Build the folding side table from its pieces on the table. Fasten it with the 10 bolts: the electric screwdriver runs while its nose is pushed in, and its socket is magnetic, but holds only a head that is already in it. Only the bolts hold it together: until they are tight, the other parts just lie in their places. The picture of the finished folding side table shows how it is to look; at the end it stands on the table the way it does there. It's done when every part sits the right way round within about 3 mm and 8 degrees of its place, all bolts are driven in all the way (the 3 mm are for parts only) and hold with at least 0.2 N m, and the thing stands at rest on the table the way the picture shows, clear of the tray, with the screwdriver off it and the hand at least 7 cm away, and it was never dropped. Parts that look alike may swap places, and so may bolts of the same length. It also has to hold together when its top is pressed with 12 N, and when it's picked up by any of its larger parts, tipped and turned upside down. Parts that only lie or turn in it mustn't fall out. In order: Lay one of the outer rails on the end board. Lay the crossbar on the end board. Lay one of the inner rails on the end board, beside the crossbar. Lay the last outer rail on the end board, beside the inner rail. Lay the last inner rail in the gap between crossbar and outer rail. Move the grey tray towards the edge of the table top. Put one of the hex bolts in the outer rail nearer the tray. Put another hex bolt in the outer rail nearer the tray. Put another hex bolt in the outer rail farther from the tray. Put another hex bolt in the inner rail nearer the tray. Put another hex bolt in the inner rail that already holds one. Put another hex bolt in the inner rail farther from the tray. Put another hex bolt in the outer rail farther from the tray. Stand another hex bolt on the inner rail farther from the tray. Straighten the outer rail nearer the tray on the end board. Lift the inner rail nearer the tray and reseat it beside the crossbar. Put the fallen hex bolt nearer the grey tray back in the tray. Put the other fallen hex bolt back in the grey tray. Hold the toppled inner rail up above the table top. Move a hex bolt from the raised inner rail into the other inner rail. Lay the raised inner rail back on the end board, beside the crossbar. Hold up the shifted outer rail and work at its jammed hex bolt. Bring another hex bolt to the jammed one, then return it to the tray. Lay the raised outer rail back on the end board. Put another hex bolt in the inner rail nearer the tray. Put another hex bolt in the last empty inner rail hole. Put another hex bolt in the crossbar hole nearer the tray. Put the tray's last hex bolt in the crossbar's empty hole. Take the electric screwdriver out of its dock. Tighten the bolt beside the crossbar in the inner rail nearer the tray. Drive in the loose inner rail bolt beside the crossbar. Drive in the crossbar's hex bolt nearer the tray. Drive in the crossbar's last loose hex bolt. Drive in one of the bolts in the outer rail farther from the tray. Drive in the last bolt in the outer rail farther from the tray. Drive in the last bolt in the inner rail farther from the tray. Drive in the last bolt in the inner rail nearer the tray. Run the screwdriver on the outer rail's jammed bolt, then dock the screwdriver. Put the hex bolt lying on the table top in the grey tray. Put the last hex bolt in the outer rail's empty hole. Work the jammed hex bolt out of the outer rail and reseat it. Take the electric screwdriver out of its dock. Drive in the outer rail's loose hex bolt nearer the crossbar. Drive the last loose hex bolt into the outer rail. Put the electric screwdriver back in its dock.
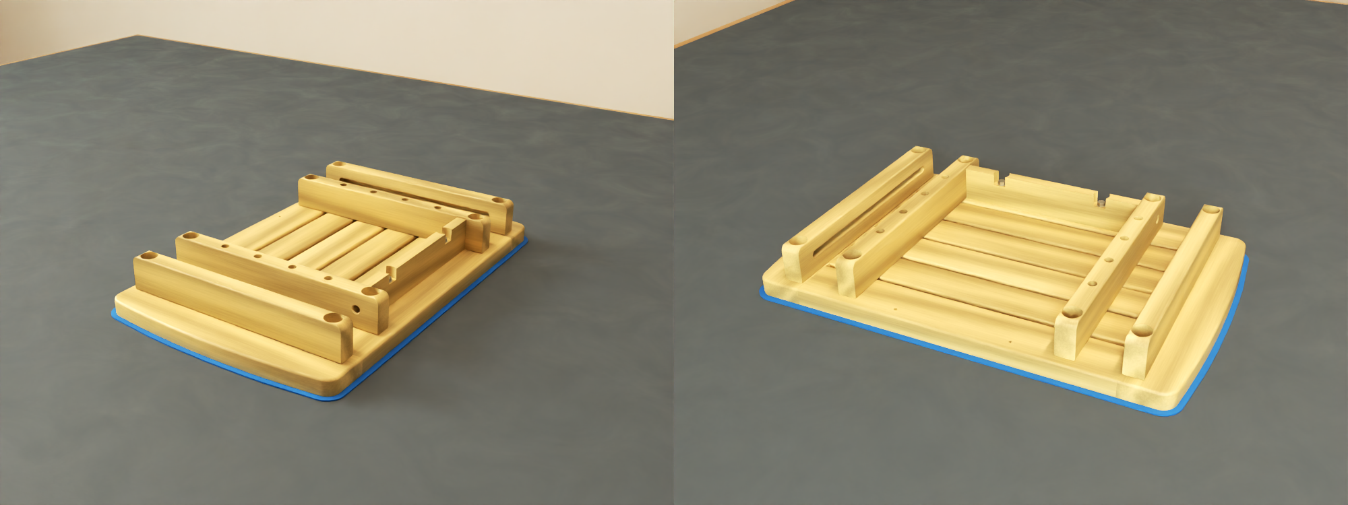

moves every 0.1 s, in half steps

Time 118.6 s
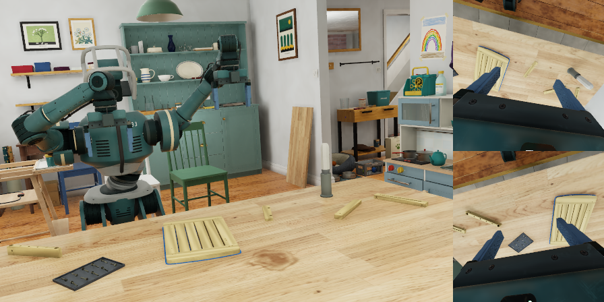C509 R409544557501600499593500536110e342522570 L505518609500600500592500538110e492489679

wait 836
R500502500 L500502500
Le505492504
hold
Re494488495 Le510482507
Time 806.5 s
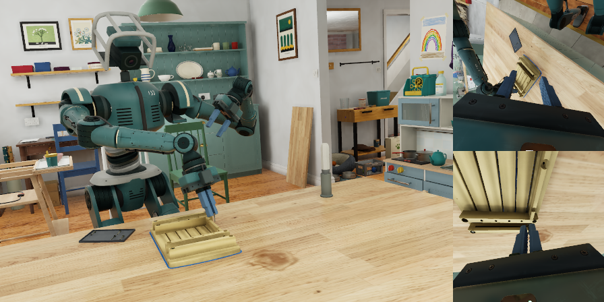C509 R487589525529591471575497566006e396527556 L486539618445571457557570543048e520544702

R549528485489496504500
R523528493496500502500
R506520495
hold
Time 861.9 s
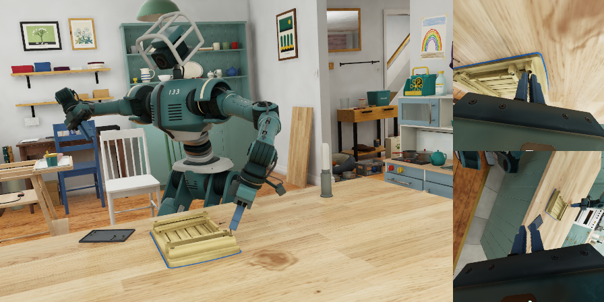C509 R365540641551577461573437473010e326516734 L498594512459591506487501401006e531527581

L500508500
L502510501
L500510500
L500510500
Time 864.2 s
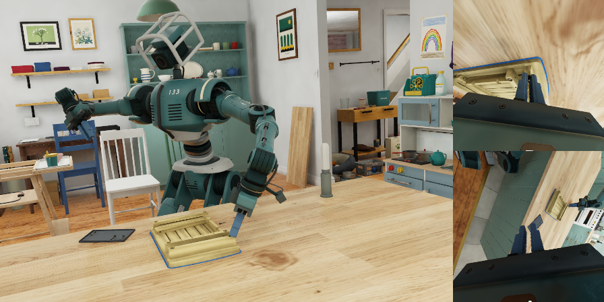C509 R365540641551577461573437473010e326516734 L498598512458591507487502401006e528529580

hold
hold
hold
L500500500500500500514
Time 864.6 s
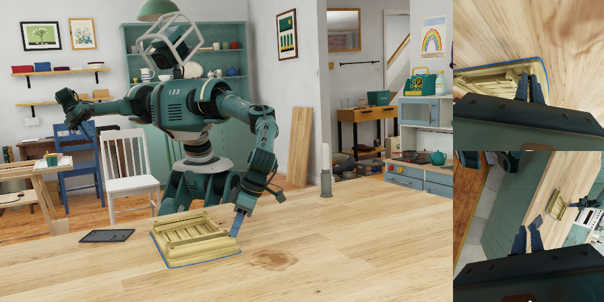C509 R365540641551577461573437473010e326516734 L498598512458591507487502401007e528529580

L500500500500500500504
hold
hold
hold
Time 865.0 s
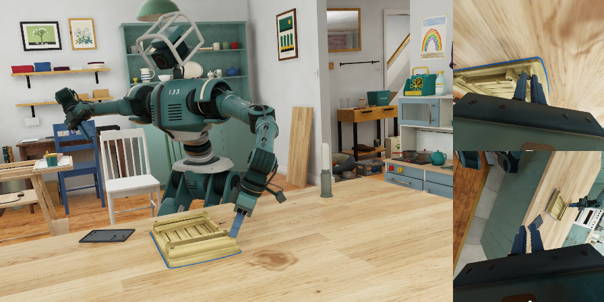C509 R365540641551577461573437473010e326516734 L498598512458591507487502401010e528529580

hold
hold
hold
hold
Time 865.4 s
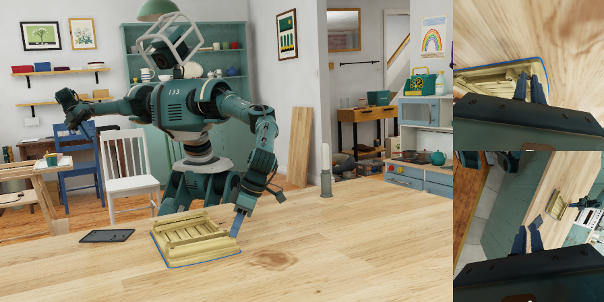C509 R365540641551577461573437473010e326516734 L498598512458591507487502401010e528529580

hold
hold
hold
hold
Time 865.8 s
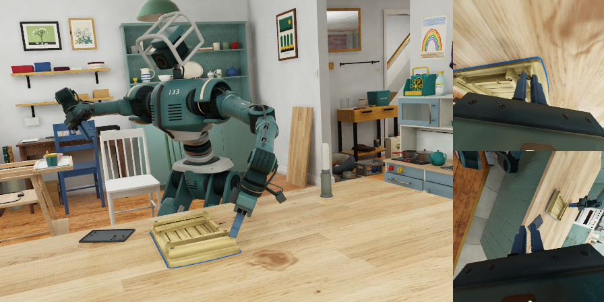C509 R365540641551577461573437473010e326516734 L498598512458591507487502401010e528529580

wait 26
L500498500
L500486500
L499470502
L486452509494506501500
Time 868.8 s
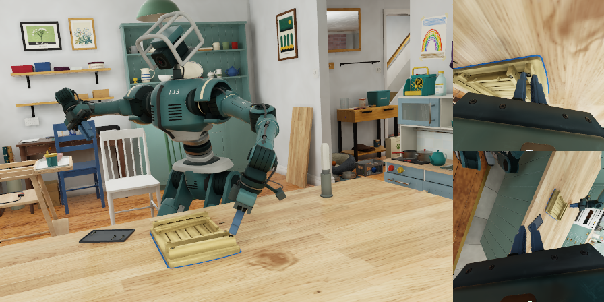C509 R365540641551577461573437473010e326516734 L498595512458591507487502401010e530528580

L465442519487512500500
L441452531474520501500
L420470540464526501500
L412488546460532500500
